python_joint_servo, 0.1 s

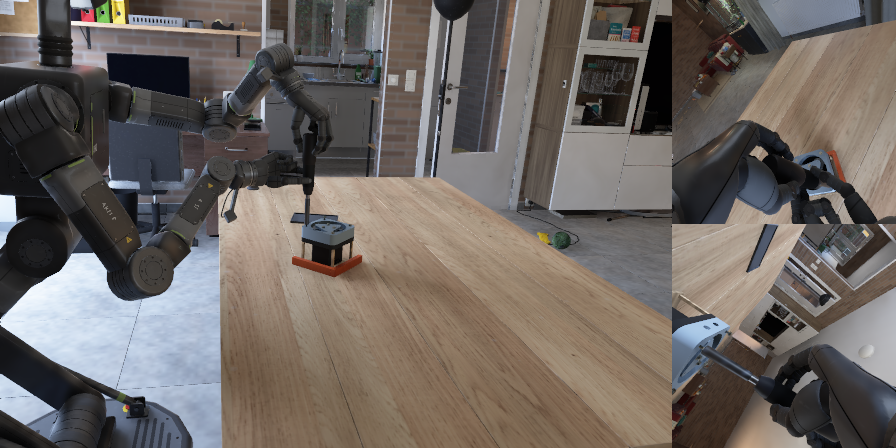R joints 31 8 -48 110 -25 -46 -44, 550 29 225, 97 -24 -3, 24 97 2, 23, tips 14 27 124, 24 65 125, 6 65 125, -10 43 56, -22 42 51. L joints 80 15 -49 89 52 -96 27, 554 24 301, -2 3 -100, -88 47 3, 25, tips 15 -25 124, 24 -64 125, 7 -67 125, -10 -43 56, -22 -42 51. Torso joints 270. Base. Camera 339 -1270 536, 21 93 -31, 98 -20 5
right.servo_j([0.539, 0.134, -0.841, 1.925, -0.435, -0.811, -0.769])
right.gripper.move(0.023)
right.move_thumb(0.014, 0.027, 0.124)
right.move_index(0.024, 0.065, 0.125)
right.move_middle(0.006, 0.065, 0.125)
right.move_ring(-0.010, 0.043, 0.056)
right.move_little(-0.022, 0.042, 0.051)
left.servo_j([1.394, 0.258, -0.851, 1.545, 0.912, -1.675, 0.470])
left.gripper.move(0.025)
left.move_thumb(0.015, -0.025, 0.124)
left.move_index(0.024, -0.064, 0.125)
left.move_middle(0.007, -0.067, 0.125)
left.move_ring(-0.010, -0.043, 0.056)
left.move_little(-0.022, -0.042, 0.051)
torso.move(0.270)
base.move(0.000, 0.000, 0.000)

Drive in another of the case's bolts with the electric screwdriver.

right.servo_j([0.535, 0.135, -0.842, 1.926, -0.437, -0.811, -0.768])
right.gripper.move(0.008)
right.move_thumb(0.018, 0.060, 0.110)
right.move_index(0.022, 0.049, 0.121)
right.move_middle(0.005, 0.046, 0.115)
right.move_little(-0.021, 0.041, 0.052)
left.servo_j([1.389, 0.261, -0.852, 1.548, 0.912, -1.673, 0.468])
left.gripper.move(0.011)
left.move_thumb(0.018, -0.057, 0.111)
left.move_index(0.021, -0.046, 0.119)
left.move_middle(0.006, -0.049, 0.118)
left.move_ring(-0.010, -0.044, 0.056)
left.move_little(-0.021, -0.041, 0.052)
